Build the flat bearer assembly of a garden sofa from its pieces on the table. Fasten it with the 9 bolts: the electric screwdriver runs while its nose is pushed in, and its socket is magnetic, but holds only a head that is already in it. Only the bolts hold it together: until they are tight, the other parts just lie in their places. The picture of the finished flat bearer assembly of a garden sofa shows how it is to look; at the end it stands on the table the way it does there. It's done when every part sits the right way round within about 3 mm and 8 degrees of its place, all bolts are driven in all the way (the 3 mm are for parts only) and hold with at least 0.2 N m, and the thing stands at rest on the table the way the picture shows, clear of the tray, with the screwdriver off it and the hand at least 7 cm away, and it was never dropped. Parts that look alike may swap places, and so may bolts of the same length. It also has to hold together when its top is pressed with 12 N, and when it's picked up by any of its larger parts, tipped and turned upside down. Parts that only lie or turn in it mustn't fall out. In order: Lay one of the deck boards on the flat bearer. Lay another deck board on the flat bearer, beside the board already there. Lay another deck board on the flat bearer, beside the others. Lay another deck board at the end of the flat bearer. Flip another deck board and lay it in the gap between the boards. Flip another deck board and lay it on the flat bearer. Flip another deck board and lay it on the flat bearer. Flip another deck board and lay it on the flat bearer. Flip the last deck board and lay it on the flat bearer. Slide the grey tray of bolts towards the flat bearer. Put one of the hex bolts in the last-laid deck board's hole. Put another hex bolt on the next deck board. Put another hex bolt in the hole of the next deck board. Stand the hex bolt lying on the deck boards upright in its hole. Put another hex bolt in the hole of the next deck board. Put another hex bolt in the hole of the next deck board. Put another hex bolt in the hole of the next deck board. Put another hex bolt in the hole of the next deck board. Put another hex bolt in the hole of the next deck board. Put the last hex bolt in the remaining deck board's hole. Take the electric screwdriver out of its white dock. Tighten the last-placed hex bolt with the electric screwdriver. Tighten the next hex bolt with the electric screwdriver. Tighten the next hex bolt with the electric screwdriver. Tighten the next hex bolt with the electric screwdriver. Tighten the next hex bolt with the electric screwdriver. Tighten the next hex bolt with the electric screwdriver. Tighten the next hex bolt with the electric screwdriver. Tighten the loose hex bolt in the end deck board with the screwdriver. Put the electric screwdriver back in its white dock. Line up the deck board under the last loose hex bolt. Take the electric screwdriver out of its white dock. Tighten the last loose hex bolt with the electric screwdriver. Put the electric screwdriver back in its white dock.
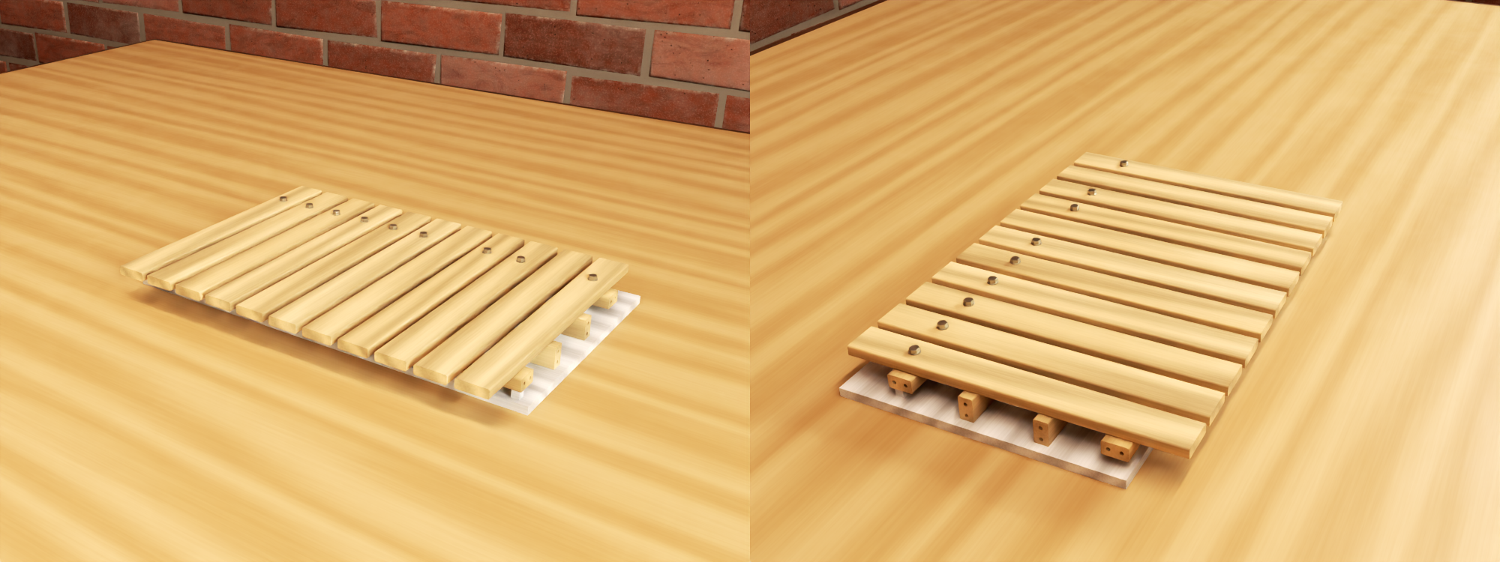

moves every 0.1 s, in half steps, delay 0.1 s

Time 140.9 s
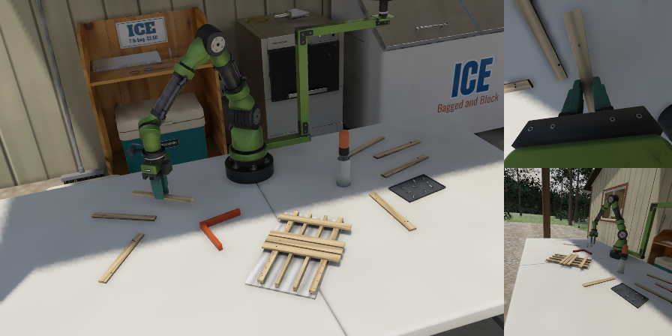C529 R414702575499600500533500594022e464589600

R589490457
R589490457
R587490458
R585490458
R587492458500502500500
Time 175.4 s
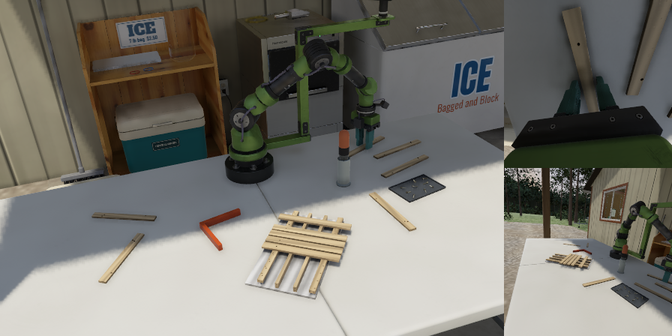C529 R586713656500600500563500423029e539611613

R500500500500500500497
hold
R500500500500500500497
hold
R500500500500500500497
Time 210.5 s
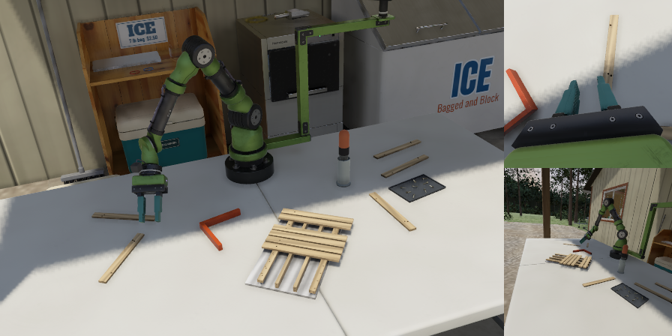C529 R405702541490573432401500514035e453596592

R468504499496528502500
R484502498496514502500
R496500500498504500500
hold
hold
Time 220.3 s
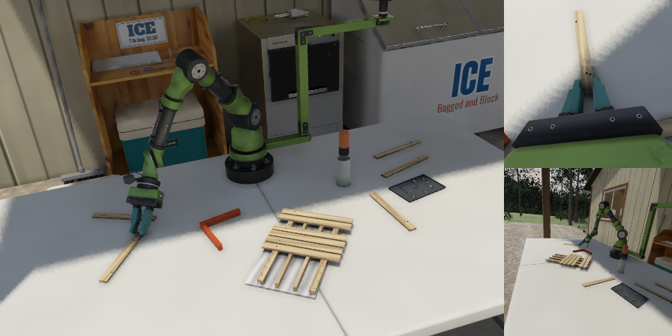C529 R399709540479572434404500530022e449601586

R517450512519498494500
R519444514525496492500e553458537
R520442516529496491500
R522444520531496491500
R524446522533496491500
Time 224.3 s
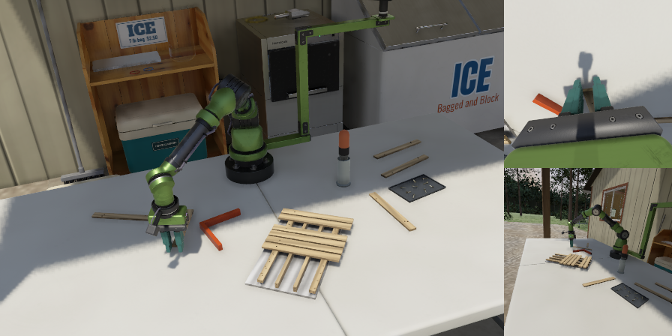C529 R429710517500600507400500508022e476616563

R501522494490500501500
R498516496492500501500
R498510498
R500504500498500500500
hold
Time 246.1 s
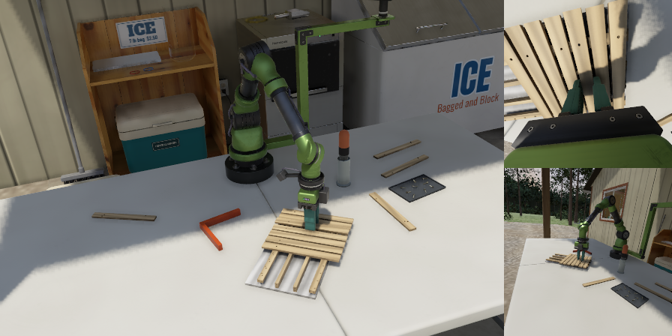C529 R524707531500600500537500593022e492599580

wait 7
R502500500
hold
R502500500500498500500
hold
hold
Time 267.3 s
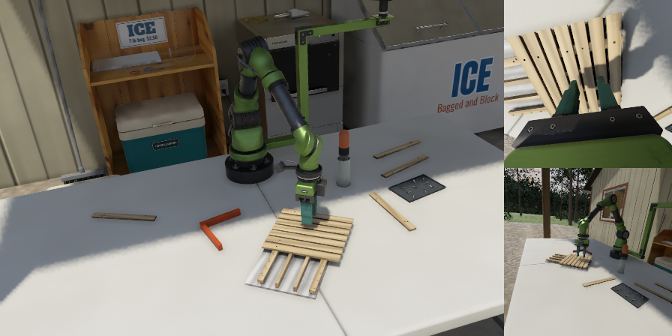C529 R519701532497600501536500593035e490595585

R421488522507498515500
R409488527506496517500
R403488528506496517500
R402490530506496517500
R402492530506496519500
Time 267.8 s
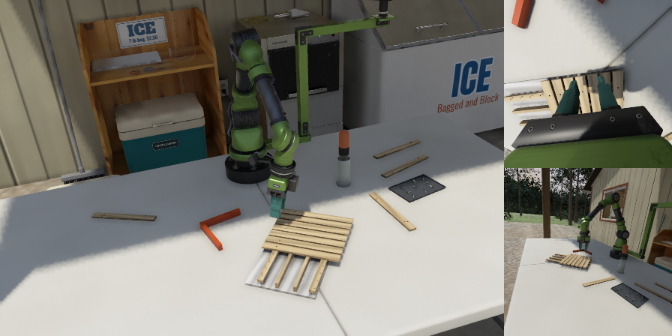C529 R497698538484599505533500594035e486592590

R401496528508496519500
R401496528508496519500
R403496528506496519500
R403498528504496519500
R401502528504496519500
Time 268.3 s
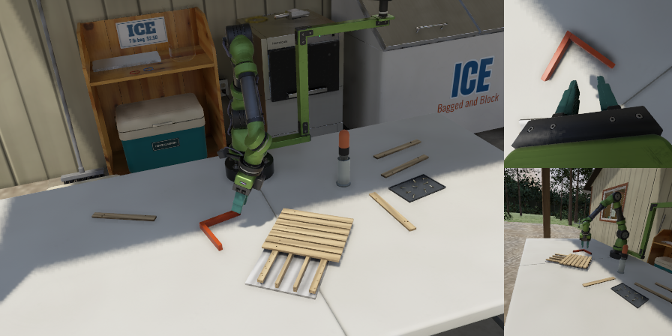C529 R470697546467594510529500596035e482589596

R401504528506496519500
R403506528506496519500
R403506528506496521500
R403508524504496520500
R403508524504496519500
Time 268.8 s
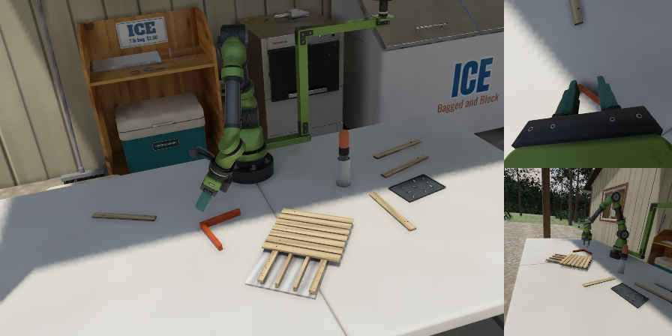C529 R443698554451586513525500597035e479589596

R405508527504496519500
R405510527504496519500e478512480
R403512522504496519500
R411514521504496517500
R426512521503496514500
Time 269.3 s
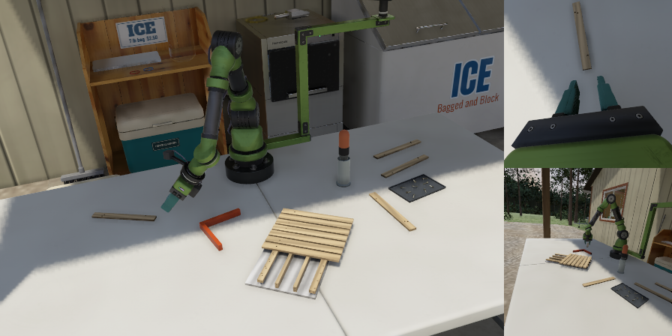C529 R416701561437576515522499598035e473591591

R444508517501498512500
R463504510501498508500
R481502504
R494500501500500502500
hold
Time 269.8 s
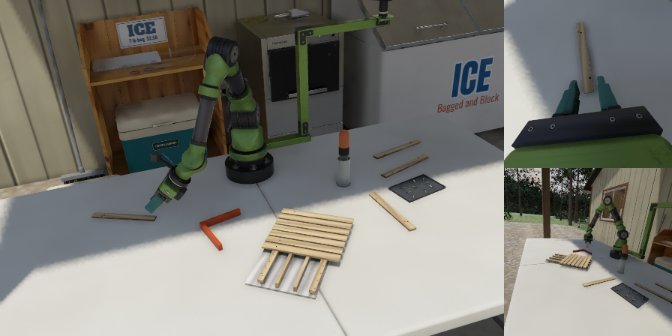C529 R405703564431571514520500598035e471595585

hold
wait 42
R500502500
R498508500
R496516500
R494524497
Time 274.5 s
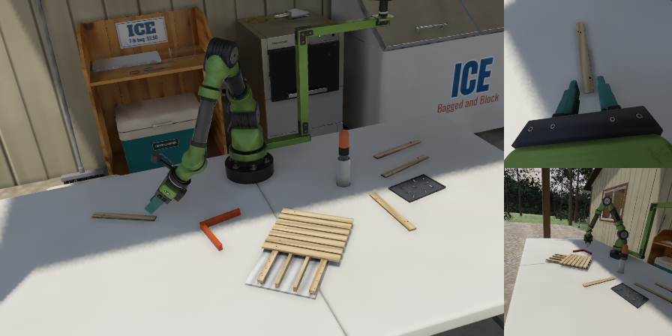C529 R405704564431571514520500598035e471595585

R494530497
R494528499
R496522500
R498516500
R500512500
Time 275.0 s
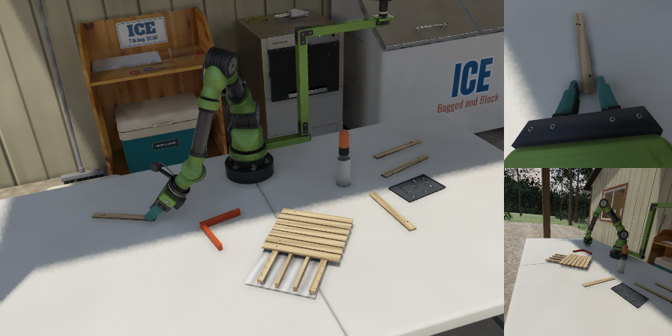C529 R403711564431571515520500598035e469600578

R502508500
hold
R500502500
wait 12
R500500500
R500498498500500500497
hold
hold
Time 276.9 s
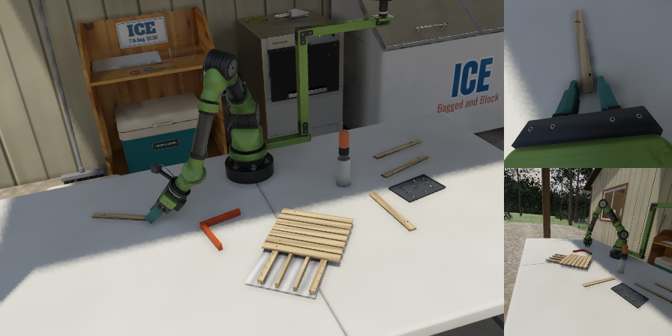C529 R403712564431570514520500598035e469601577

R500500500500500500497
hold
R500500500500500500497
hold
R500500500500500500497
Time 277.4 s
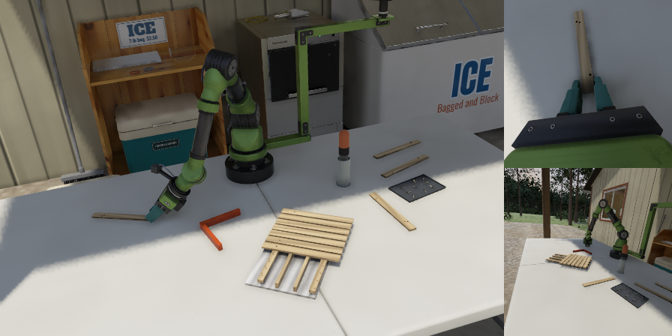C529 R403712563431570514520500598026e469601577

hold
R500500500500500500497
hold
R500500500500500500497
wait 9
R500494500
R502484498500500498500
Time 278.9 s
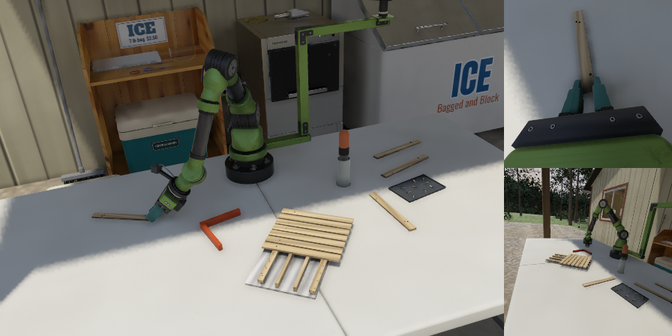C529 R403711563431570514520500598022e469601577

R509470491499500492500
R518456480495502485500
R527444469494506477500
R536436457493508469500
R545434450492510463500
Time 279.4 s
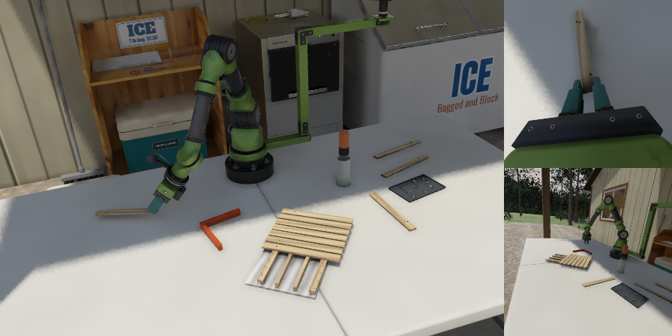C529 R408700558441580514523500597022e469594588

R552434445490510461500
R556434441488510459500
R556434441486510456500
R559438438484510454500
R561440434482510454500
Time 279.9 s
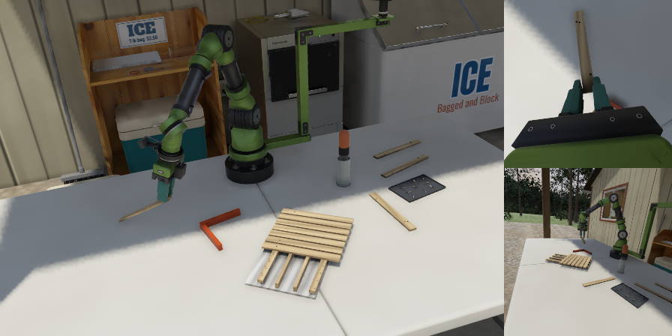C529 R423682543477597507533500595022e467589599

R563442430482510454500
R565446428481512452500
R568452426479512452500
R572456425477512449500
R576466421475514449500
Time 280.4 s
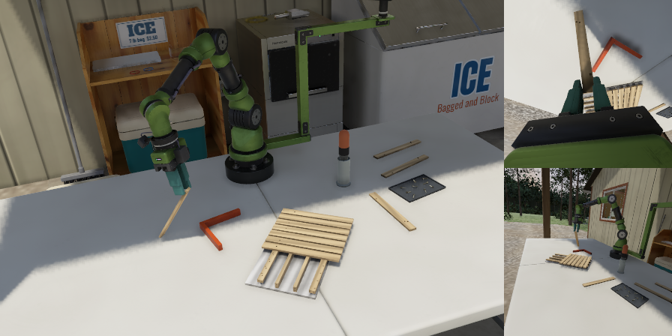C529 R442667523522597489542501591022e463590597

R576476419473514449500
R576490419473514449500
R572504423473514453500
R559514438476512459500
R538520458479510468500e482518480
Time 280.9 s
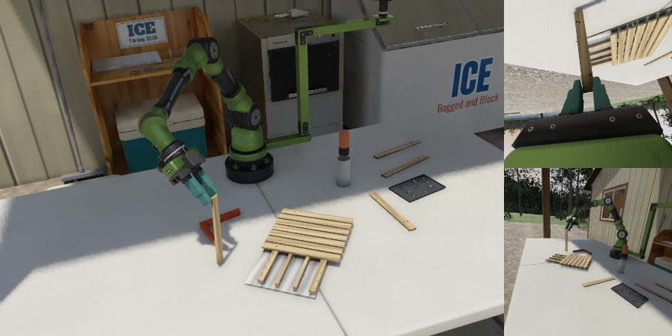C529 R462663502559571463553500585022e456595591

R510522481488506481500
R485522505495504491500e495506493
R464520522502502502500
R450522535509502513500
R441526542514500520500
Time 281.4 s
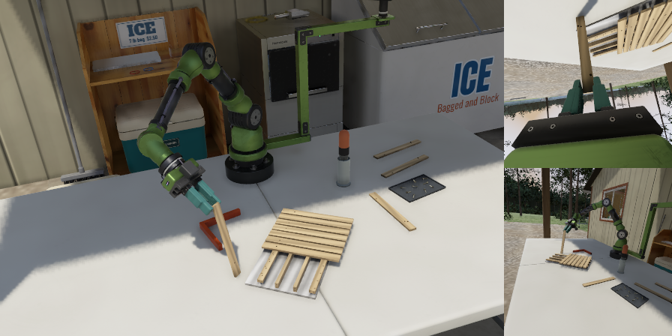C529 R459668502564563456557500582023e453597590

R437530544518500524500
R439532542518500524500
R442534540518500524500
R442538540518500524500
R444544539518500524500
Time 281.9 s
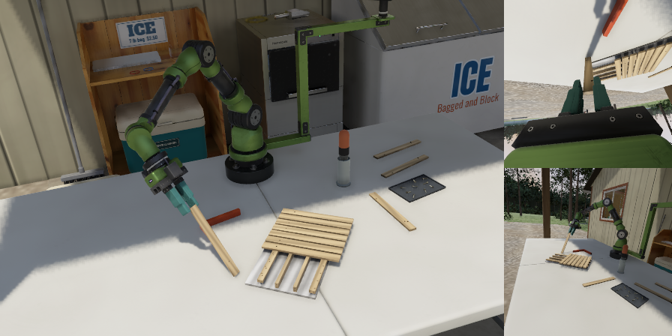C529 R444675512550580466557500582023e453596591

R444550537516500524500
R448552533516500524500
R453554531518500524500
R457558530518500526500
R463560528516500524500
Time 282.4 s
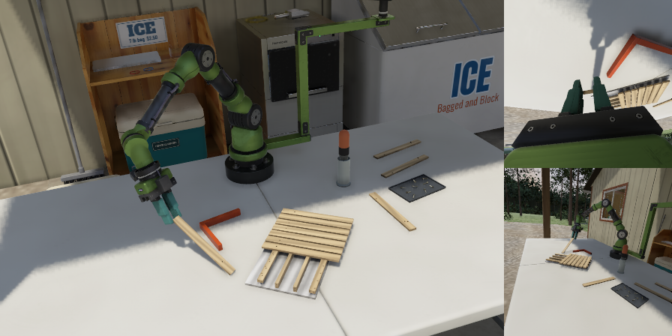C529 R430689522531593479557500582023e453598589

R467558525516500524500
R472554519514500521500
R481548512512500517500
R487542509511500515500
R491534507509500513500
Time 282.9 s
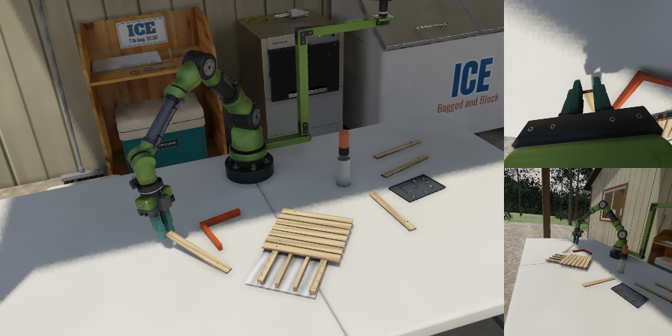C529 R422705527511599493557500582022e454603581

R491530507507500511500
R491530505507500511500
R494526503507500511500
R496522504505500509500
R496514502504500504500
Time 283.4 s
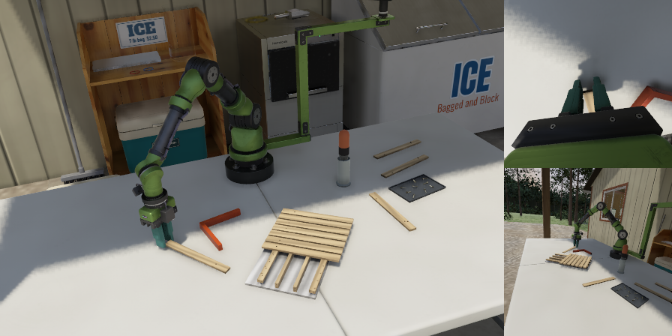C529 R420713528501600499557500582022e456606576

R498510500504500502500
R500504500502500502500
R500502500
hold
hold
hold
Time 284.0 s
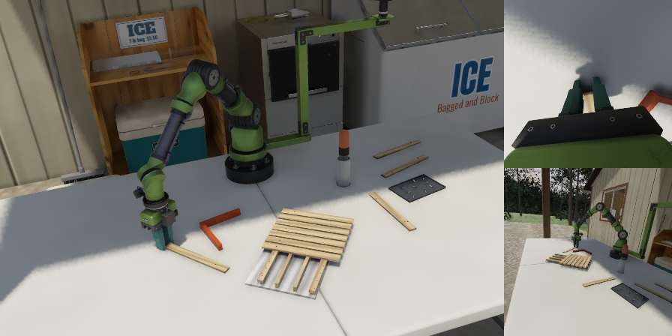C529 R419714528500600500557500582022e456607575

hold
hold
R500500500500500500513
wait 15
R500498500
R500494500
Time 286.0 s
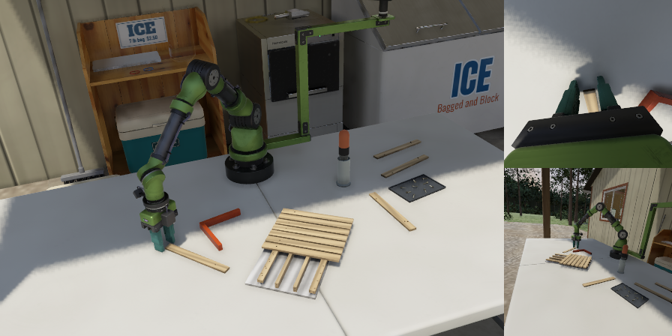C529 R419714529500600500557500582035e456607575

R500488500
R507480495
R515472489
R528466483
R541464474
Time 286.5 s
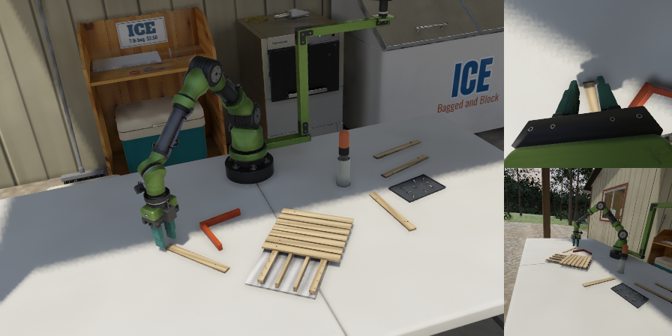C529 R423708526500600500557500582035e459604577

R554470463
R563476454
R567486452
R569496455
R565500456
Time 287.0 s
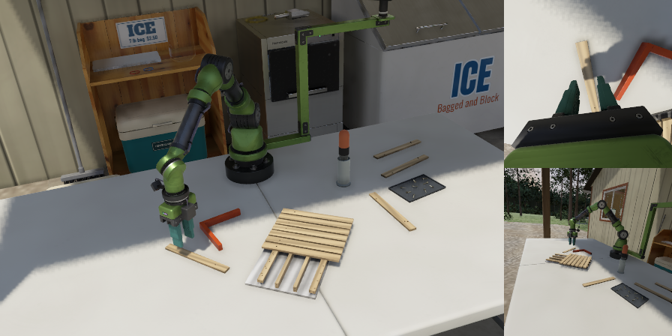C529 R440702515499600501557500582035e468604574

R558502462
R543504472
R526504481
R511502489
R504502496
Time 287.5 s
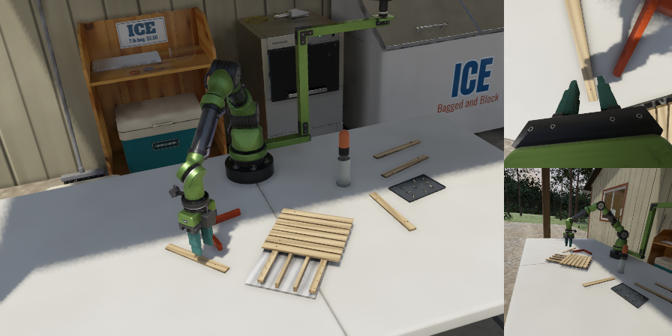C529 R450703508499600500557500582035e472606571

hold
R500500500
hold
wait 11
R500504500
R498512502
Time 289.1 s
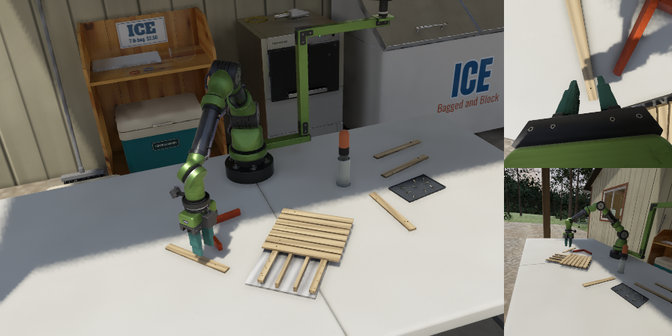C529 R450703508500600500557500582035e472606571

R496524504
R494534503500502500500
R494538503
R496534504
R498524502
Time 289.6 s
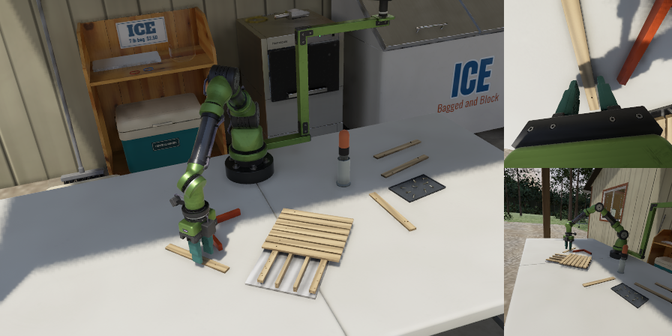C529 R449712508500600501557500582035e470610568

R500518502
R500512500
R500506500
R500502500
hold
hold
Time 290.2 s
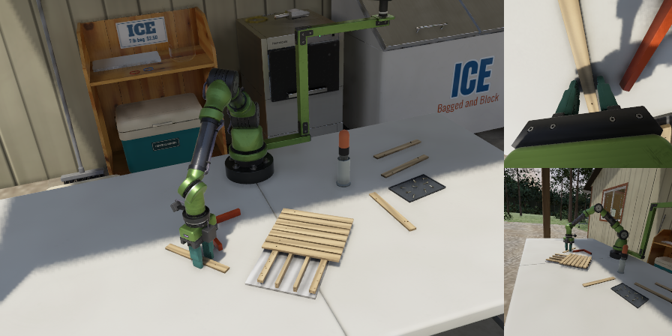C529 R448714509500600500557500582035e470611567

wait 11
R500496500
R500492500500500500497
hold
hold
R500500500500500500497
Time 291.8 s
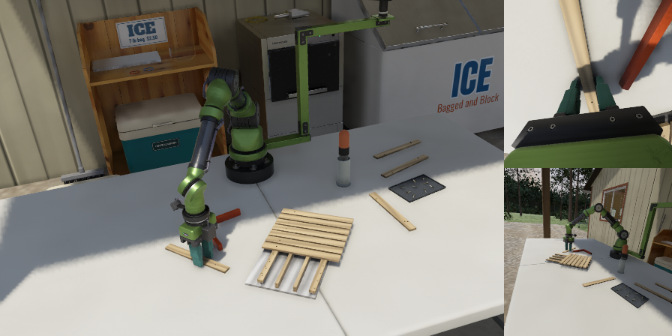C529 R448713509500600500557500582032e470610568

hold
R500500500500500500497
hold
R500500500500500500497
hold
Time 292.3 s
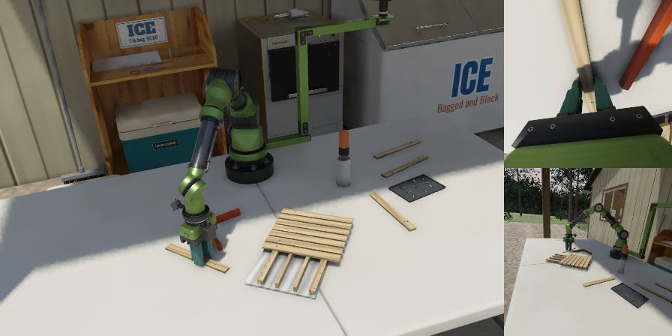C529 R448713509500600500557500582023e470610568

R500500500500500500497
hold
R500500500500500500497
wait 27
R500498500
R500492500
R500486500
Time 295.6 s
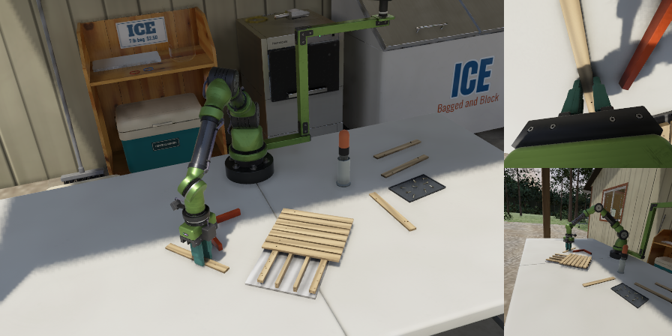C529 R448713509500600500557500582022e470610568

R500474500
R500464500500502500500
R504458498500508500500
R512456497500516500500
R522462496500532500500
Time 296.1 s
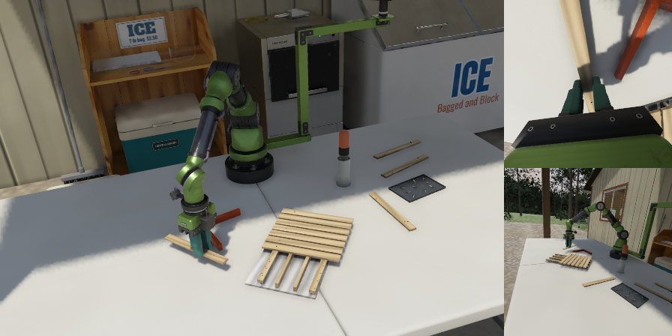C529 R450703508500600500562500578022e472606571

R533470495500548500500
R541478494500560500500e542494502
R547484493500568500500
R551488491500574500500
R549488491500576500500
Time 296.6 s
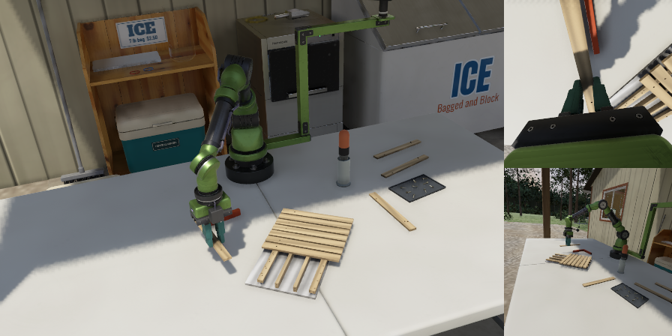C529 R460697507500600500593501538022e480604573

R549490493500574500500
R549494495500574498500
R549496493500576498500
R551496493500576500500
R553498493500574500500
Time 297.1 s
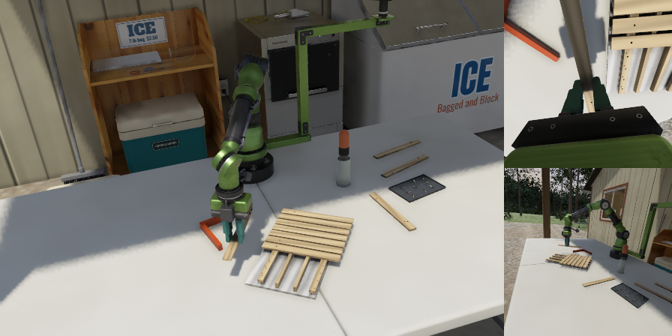C529 R475695505500600500592500461022e493605573

R551502493500574500500
R549504493500576500500
R549504491500576500500
R549508491500574500500
R549510493500574500500e548524499
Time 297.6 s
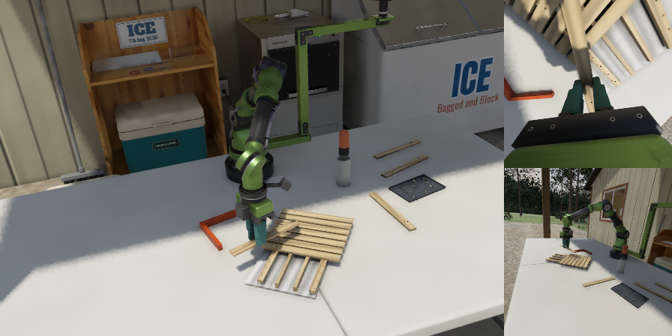C529 R489696503499600500544500410022e504609573

R551512493500576500500
R553514493500574498500
R547516495500570500500
R541518496500562500500
R532522497498548500500
